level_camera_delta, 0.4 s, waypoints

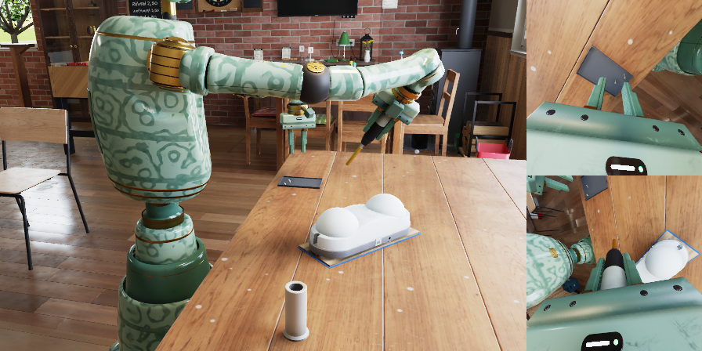R 289 280 1175, -46 82 35, 84 53 -14, 30. L 108 407 1470, 0 100 -4, -99 0 -17, 30. Base. Camera 542, -1 32 95, 100 2 0

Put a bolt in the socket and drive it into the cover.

R500499498500500500470 L500499499500500500500 B501506536
